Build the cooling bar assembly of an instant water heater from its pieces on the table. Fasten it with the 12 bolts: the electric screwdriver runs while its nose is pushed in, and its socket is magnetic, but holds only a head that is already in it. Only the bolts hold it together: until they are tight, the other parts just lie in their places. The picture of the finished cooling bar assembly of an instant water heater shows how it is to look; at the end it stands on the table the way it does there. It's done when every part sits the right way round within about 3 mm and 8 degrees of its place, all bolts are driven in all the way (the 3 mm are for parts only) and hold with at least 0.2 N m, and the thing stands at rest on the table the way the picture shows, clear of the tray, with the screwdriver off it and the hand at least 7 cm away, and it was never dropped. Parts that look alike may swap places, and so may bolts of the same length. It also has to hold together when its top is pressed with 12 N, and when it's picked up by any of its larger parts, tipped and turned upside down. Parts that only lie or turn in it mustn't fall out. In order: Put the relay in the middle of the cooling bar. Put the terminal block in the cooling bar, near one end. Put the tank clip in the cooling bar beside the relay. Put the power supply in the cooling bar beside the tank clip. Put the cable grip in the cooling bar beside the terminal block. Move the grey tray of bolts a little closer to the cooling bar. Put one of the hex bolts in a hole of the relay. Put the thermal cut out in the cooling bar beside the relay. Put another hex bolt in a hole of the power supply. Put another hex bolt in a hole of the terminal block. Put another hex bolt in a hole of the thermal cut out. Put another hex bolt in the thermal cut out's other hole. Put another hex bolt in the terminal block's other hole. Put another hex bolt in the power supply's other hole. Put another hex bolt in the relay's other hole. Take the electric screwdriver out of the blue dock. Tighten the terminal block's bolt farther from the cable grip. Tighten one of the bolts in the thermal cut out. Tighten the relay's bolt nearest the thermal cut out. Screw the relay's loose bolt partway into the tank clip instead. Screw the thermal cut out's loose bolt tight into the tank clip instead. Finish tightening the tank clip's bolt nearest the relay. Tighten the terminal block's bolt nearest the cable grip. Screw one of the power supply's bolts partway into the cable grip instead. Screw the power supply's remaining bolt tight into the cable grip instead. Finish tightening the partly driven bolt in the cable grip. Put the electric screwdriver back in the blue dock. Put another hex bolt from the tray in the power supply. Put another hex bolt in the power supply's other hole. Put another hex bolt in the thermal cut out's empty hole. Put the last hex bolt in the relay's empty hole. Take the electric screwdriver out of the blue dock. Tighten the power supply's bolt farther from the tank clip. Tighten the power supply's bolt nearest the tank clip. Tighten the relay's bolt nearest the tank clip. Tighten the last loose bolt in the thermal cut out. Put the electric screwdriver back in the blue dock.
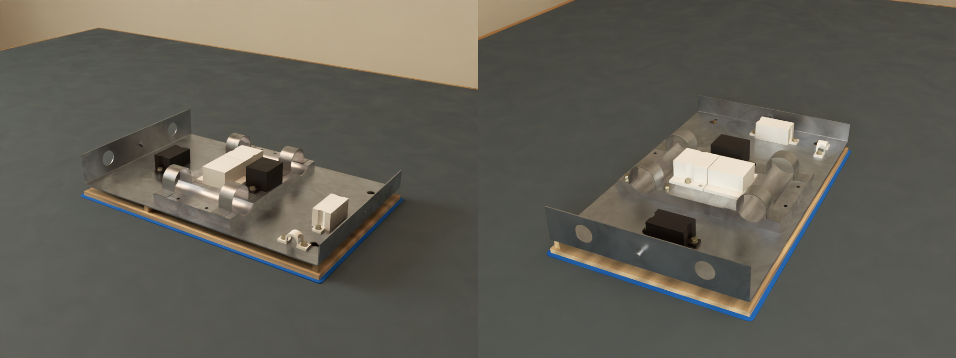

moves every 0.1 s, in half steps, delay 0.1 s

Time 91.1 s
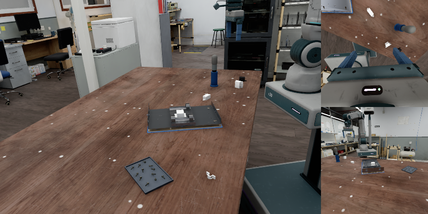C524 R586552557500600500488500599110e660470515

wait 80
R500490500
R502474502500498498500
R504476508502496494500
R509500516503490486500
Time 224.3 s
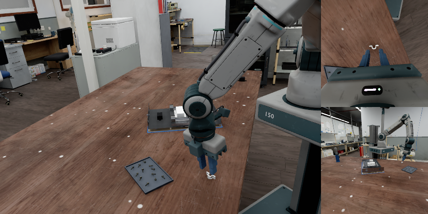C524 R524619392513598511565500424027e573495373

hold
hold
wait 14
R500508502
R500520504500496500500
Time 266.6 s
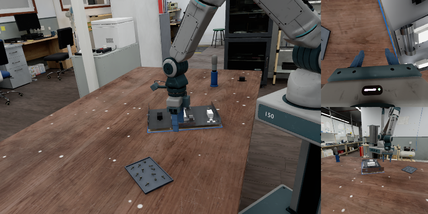C524 R505613450501600500537500593063e549485420

R426500419500536502516
R426500419500536502500
R428498419500536500515e491548438
R436498417500536500500
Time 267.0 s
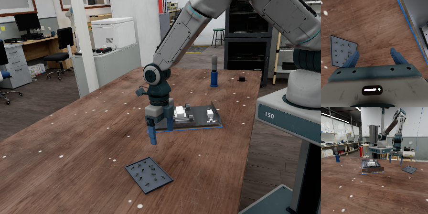C524 R490613433500600500560500580095e547493406

R442500415500538502500
R464502412500536502500
R490502410498530500500
R504508426498522502500
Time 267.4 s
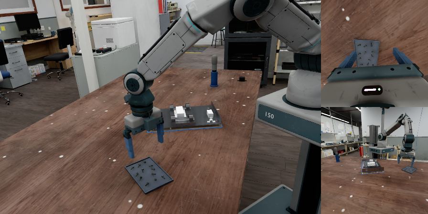C524 R478613415500600500579500561110e546503394

R508518450500514502500
R507524474500508500500
R504522490
R502514498
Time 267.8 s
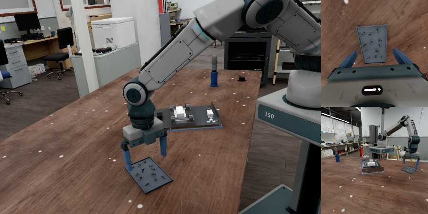C524 R479616403500600500586500551110e549506388

hold
hold
hold
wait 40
R498504500
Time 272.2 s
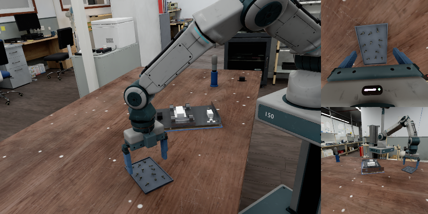C524 R480618403500600500586500551110e548506387

R496516498
R496524498e492520492
R498524500
R498520500
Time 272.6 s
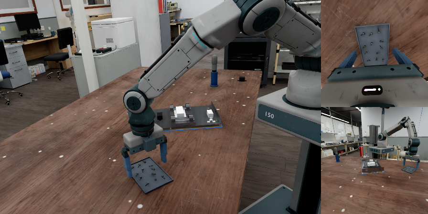C524 R479622403500600500586500551110e547509387

R498516500
R498516500
R500514500
R500512500
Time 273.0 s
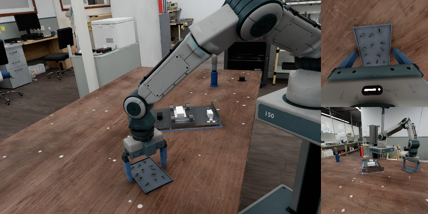C524 R479625403500600500586500551110e546511387

hold
hold
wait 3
R500500500500500500460
R500500500500500500460
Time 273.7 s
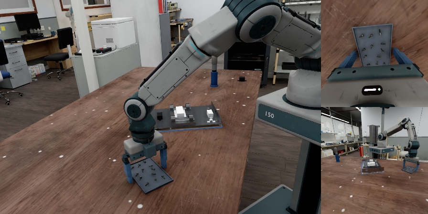C524 R479626402500600500586500551110e545512387

R500500500500500500460
R500500500500500500490
R500498500500500500490
R500490500500500500490
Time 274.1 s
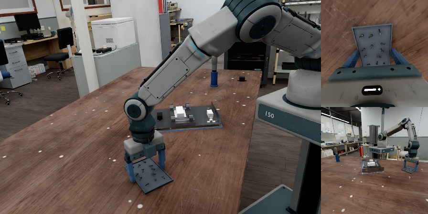C524 R479626403500600500586500551096e545512387

R500482500
R500472502
R500468502
R500464500
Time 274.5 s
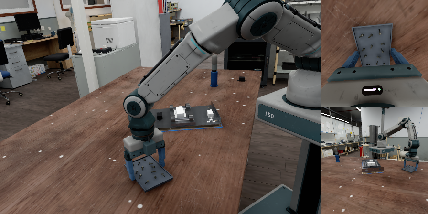C524 R479624403500600500586500551096e546511387

R500468500
R500476500
R502482502
hold
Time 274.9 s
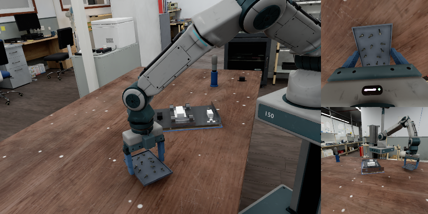C524 R479619403500600500586500551096e547508387

hold
hold
hold
R500494500
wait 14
R506492502
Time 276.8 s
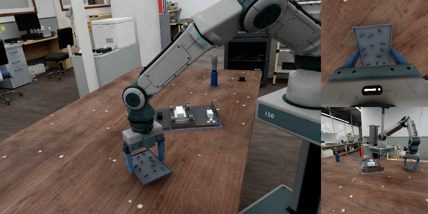C524 R479618403500600500586500551096e548507387

R520490501
R536490502500498500500
R550494502
R560498505500498500500
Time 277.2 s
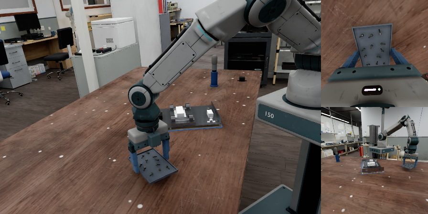C524 R484618403500600500585500552096e550504387

R568498505500496500500
R576498506500496500500e532466496
R578496506500496500500
R576496506500496498500
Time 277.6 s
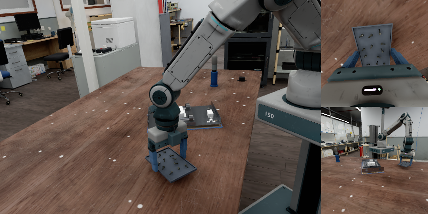C524 R499619404499600500584501554096e556497386

R572496507500496498500
R568498507
R562496505500498500500
R554496505
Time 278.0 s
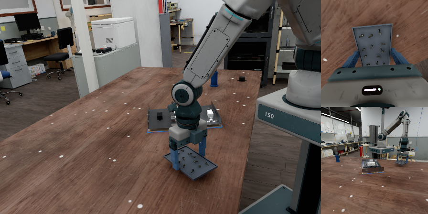C524 R514619406500600500583500556096e561490387

R544500504500498500500
R534504504
R522506501
R514508501
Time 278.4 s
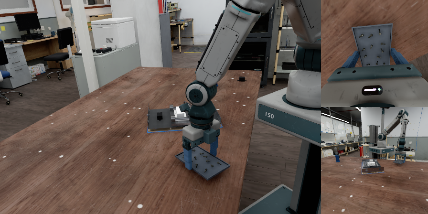C524 R522621406500600500582500557096e564486390

R510512502
R506512502
R504510502
R502506500
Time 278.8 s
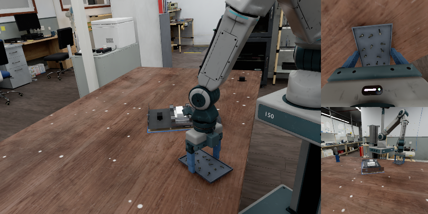C524 R524624407500600500582500557096e562487390

R502504500
R500502500
R500500500
R500500500
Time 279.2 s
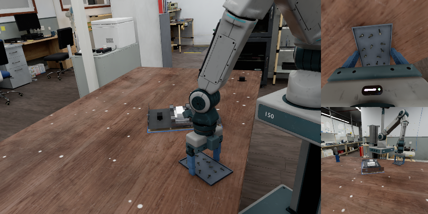C524 R524626407500600500582500557096e560489391

R500500500
R500502500
hold
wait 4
R500506500500498500514
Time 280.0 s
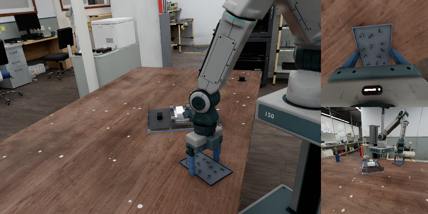C524 R524626407500600500582500557096e560489391

hold
R500504500500500500500
hold
R500500500
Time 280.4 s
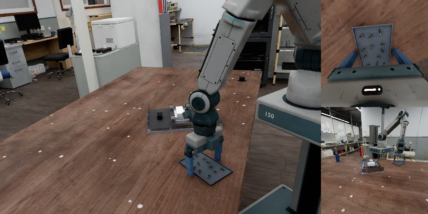C524 R524627407500600500582500557110e559489391

R500484500
R500466500
R500456502
R498458502
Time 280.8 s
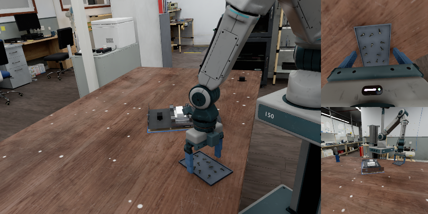C524 R524622407500600500582500557110e562487391

R498470502e524484493
R500480500
hold
hold
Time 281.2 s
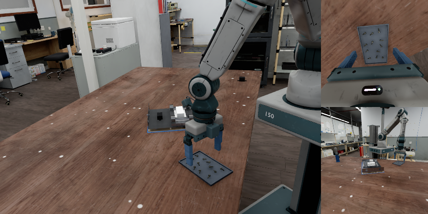C524 R524616407500600500582500557110e567483390

R500500500
hold
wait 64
R500494500
R500476500
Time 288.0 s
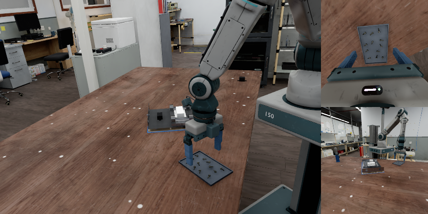C524 R524616407500600500582500557110e567483390

R502460500498500498500
R506460498490500492500
R508472496481500487500
R510490496475500481500
